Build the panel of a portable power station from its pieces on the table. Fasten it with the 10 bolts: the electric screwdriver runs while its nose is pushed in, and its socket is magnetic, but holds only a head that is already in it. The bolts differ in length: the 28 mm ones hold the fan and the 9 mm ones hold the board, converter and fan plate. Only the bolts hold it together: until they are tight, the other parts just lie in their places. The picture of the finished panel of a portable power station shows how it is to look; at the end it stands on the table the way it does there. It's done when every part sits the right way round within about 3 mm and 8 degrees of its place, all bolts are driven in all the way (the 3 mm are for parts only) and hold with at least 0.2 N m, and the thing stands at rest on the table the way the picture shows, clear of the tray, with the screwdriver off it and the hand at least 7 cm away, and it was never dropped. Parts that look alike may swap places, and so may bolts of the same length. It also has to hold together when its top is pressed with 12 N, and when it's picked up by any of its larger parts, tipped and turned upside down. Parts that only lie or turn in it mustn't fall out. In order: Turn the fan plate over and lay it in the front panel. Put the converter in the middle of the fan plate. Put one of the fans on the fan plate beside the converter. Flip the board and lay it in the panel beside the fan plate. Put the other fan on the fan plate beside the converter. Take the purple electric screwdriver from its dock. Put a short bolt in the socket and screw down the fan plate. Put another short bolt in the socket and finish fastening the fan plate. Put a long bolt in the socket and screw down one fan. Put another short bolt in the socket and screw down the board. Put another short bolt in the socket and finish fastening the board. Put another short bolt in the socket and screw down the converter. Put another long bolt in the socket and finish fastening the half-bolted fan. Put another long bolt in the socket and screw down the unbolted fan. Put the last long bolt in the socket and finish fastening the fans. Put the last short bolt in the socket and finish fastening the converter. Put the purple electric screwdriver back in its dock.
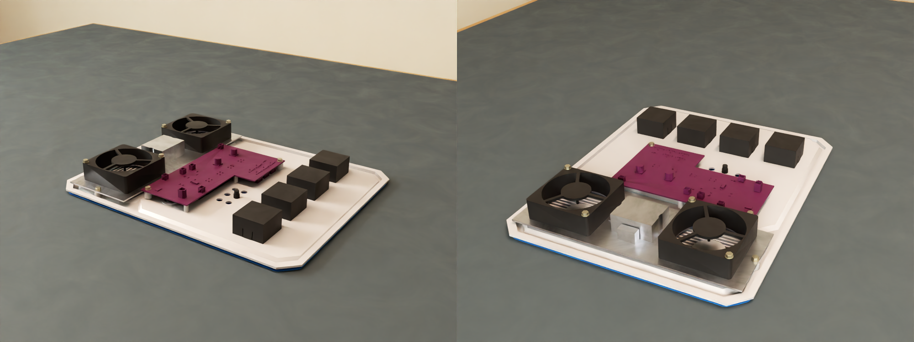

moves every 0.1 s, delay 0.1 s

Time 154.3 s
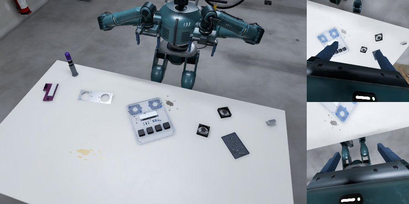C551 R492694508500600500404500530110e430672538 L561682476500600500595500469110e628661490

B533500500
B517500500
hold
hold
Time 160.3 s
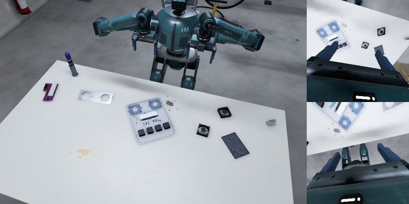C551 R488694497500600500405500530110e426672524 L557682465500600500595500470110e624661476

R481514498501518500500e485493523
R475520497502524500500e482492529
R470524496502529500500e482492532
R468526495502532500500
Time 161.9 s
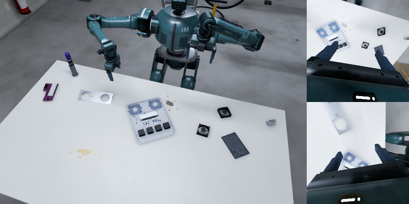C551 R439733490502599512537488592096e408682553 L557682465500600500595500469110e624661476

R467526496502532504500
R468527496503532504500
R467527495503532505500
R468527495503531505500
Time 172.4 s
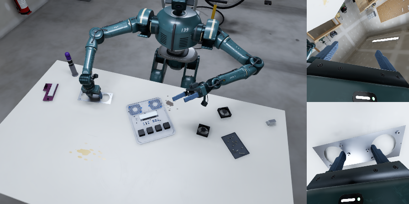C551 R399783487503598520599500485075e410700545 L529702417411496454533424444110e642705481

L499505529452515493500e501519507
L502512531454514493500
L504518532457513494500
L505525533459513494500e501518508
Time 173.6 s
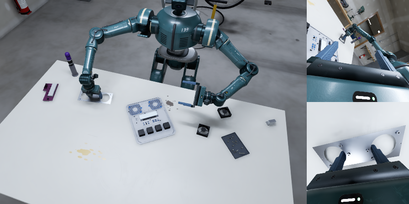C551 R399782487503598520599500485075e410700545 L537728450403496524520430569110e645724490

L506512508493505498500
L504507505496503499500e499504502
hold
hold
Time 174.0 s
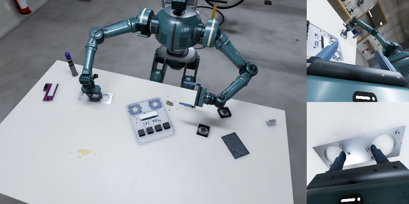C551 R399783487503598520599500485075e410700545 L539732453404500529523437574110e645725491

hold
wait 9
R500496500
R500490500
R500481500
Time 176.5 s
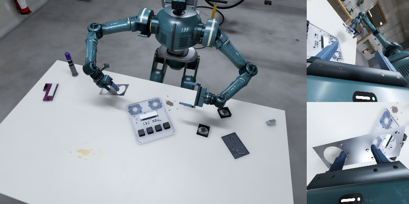C551 R439755479554584502577452457075e407696552 L539732453404500529523437574110e645726491

R561482487499512476500
R560483487500512475500 L496502501
R561481485501511475500 L491501502500500500494
R560481486502510475500 L483501506
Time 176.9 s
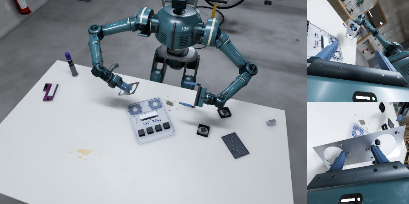C551 R464748473578562490548430447075e408699552 L539732453404500529522437574110e644725492

R559480486502510474500e505516489 L476502508
R557480487502510474500 L470503509
R555481487502508475500 L467503509
R551482488502507476500 L469501509
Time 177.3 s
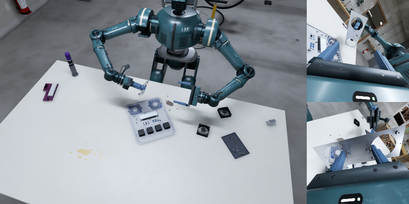C551 R488740468593531479513421440075e410706547 L530733456404500529523437574104e640729489

R544485490502506479500 L475501508
R532489492501505484500 L483500505
R523493495500503489500 L489500503
R511497497500501495500 L495500501
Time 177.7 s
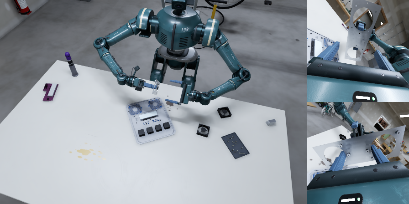C551 R507733463596504472485423438075e415718542 L519733459404500529523437574104e634732486

hold
hold
hold
hold
hold
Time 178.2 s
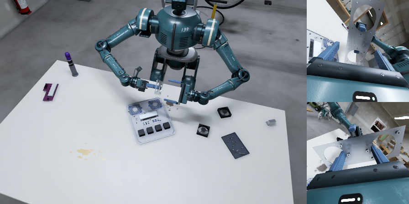C551 R510732462596500471481423439075e417720541 L518733460404500529523437574104e633732486

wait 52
L499500501
L496500502
L491500504
L486500505
L482500507
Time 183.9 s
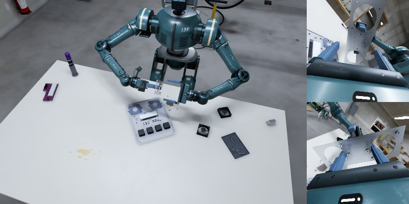C551 R510732462596500471481423439075e416720541 L516734460404500529523437574104e633733485

L482500507
L484500506
L489500504
L493500502
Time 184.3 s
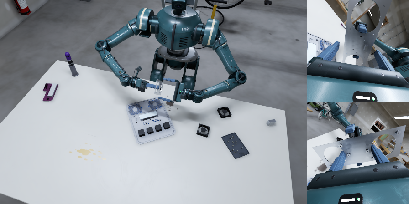C551 R510732462596500471481423439075e416720541 L509733463404500529523437574104e628734483

L497500501
hold
hold
L500500500500500500466
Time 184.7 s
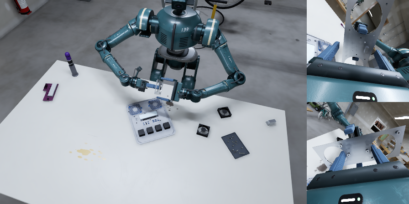C551 R510732462596500471481423439075e416720541 L507733464404500529523437574104e627734483

hold
hold
hold
L500500500
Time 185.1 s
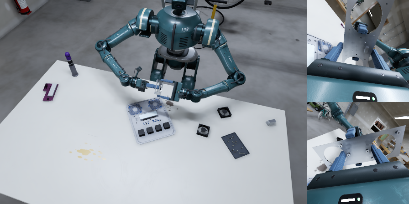C551 R510732462596500471481423439075e416720541 L507734464404500529523437574083e627734483

hold
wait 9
R500500500500500500519
hold
hold
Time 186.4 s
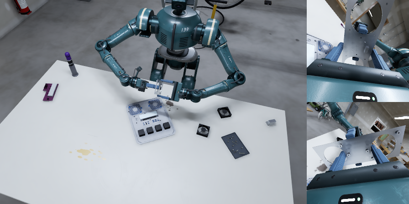C551 R510732462596500471481423439079e416720541 L507734464404500529523437574082e627735483

hold
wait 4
R499500500
R496500501
R489500503
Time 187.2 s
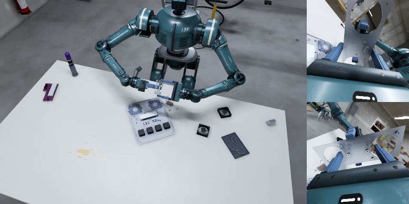C551 R509732462596500471481423439094e416720541 L507734464404500529523437574082e627734483

R479500506
R476500507
R478500506
R487500504
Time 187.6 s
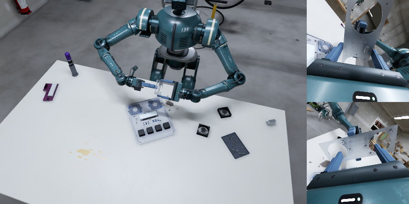C551 R502732465596500471481423439094e414719545 L507734464404500529523437574082e627734483

hold
R499500501
hold
R500500500
hold
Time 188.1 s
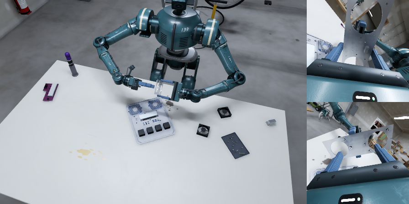C551 R499732466596500471481423439094e413718548 L507734464404500529523437574082e627734483

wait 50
R498500500 L501500500
R493500502 L504500499
R485500504 L507501498500500499500
R477500507501501503500 L508504497498500495500
R470499509502502507500 L504509498496500489500
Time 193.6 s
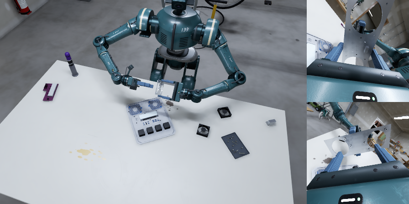C551 R496732466596500471481423439094e412717549 L508734463404500529522436574082e628734483

R465497510504503513500 L496515499493501481500
R464496511506505519500 L488520501491501475500
R465495510507506524500 L483523502490500471500
R466495510508507527500 L481525503489500470500e472450467
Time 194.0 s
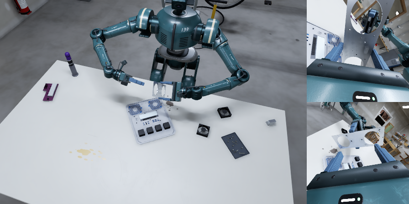C551 R482731471593518467492425435094e407707559 L507740463408526529508440579082e628724477

R466494509509507530500 L480524503489501468500
R466493510509507530500 L481524502489501468500
R466492510509508530500 L482523501489501468500
R465493510509508530500e500479505 L483522501489501468500
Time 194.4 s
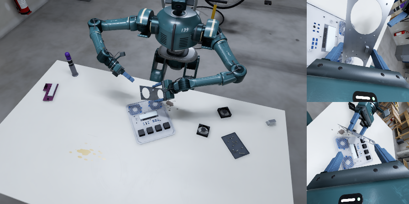C551 R468729475574557463514434426094e405695567 L499750465429567523486455588082e612704464

R463492510509508530500 L483521501488501467500
R463491511509508530500 L484521501489501469500
R464491511509508530500 L485521502490501470500
R465490510509507529500 L486521502491501473500
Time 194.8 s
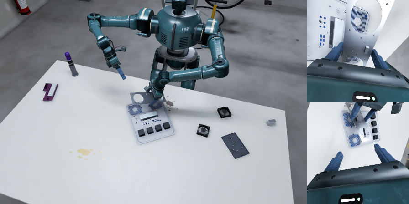C551 R453725480538586466529454416094e405688568 L492760465468594510472480594082e584691461

R468490510508506526500 L489524502493501479500
R474491509507505521500 L493528502496501486500
R483494506505504515500 L497530501498501494500
R490496504503502509500 L498526500499500498500
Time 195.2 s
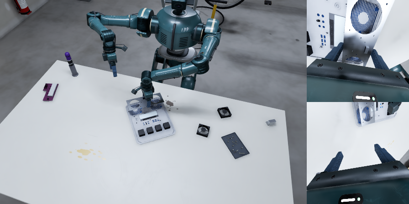C551 R439721484502597474533475409094e406683564 L488770466499600501470499595082e560692467

L500519500
R500500501501500501500 L500511500
L500505500
hold
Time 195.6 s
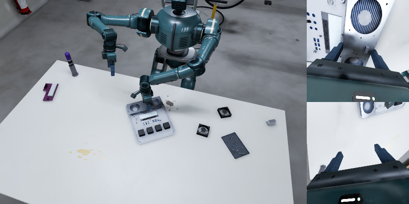C551 R437719485493597477533480408094e406682562 L488779466501600500470500595082e558697469

hold
R500500500
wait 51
L500501500
L501503500
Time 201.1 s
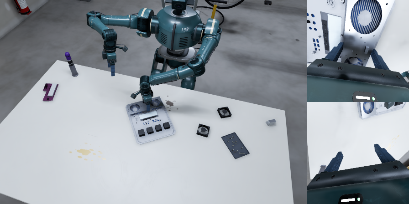C551 R437720485493597477533481408094e406682562 L488779466501600500470500595082e558697469

L501504500
L501504499
L500504499
L500503500
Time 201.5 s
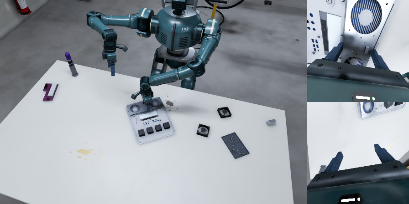C551 R437720485493597477533481408094e406682562 L488781465501600500470500595082e558698469

L500502500
L500501499
L501501499
L501500500
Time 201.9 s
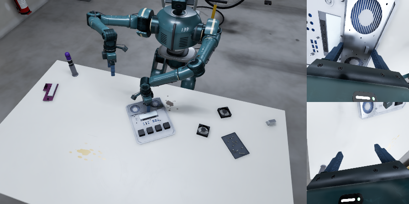C551 R437720485493597477533481408094e406682562 L488781465501600500470500595082e558698469

L501500501
L500500501
L499500501
hold
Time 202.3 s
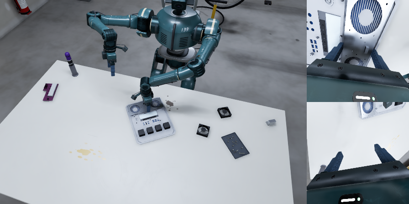C551 R437720485493597477533481408094e406682562 L488782465501600500470500595082e558698469

L499500500
L499500499
L500500499
L501500499
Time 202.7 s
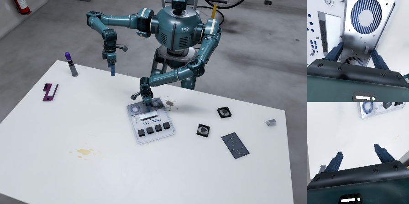C551 R437720485493597477533481408094e406682562 L488782465501600500470500595082e557699469

L501500500
L500500502
hold
L500501501
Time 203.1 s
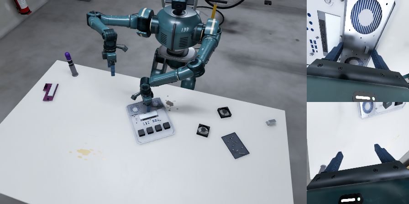C551 R437720485493597477533481408094e406682562 L488782466501600500470500595082e557699469

L500501500500501500500
L500501499
hold
L500501500500499500500
hold
